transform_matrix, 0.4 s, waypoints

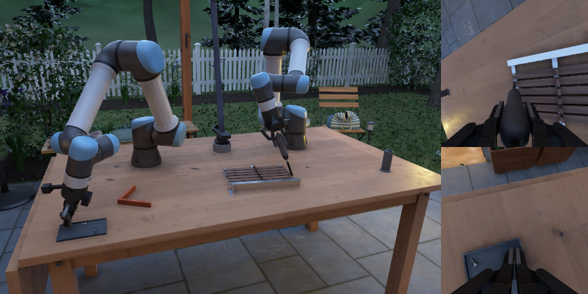R 578 -735 31, -18 -30 -94, -95 29 9, 1. L 443 110 181, 15 33 -93, -31 -88 -36, 34. Camera 1639 -570 612, -90 31 -32, 32 95 1
right matrix: -0.242 -0.953 -0.180 0.578 -0.911 0.287 -0.296 -0.735 0.333 0.092 -0.938 0.031; gripper: 0.001
left matrix: 0.939 -0.309 0.152 0.443 -0.343 -0.879 0.331 0.110 0.031 -0.363 -0.931 0.181; gripper: 0.034

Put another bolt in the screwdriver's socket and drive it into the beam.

right matrix: -0.242 -0.953 -0.180 0.578 -0.911 0.287 -0.296 -0.735 0.334 0.093 -0.938 0.050; gripper: 0.000
left matrix: 0.939 -0.309 0.152 0.443 -0.343 -0.879 0.332 0.110 0.031 -0.364 -0.931 0.182; gripper: 0.024
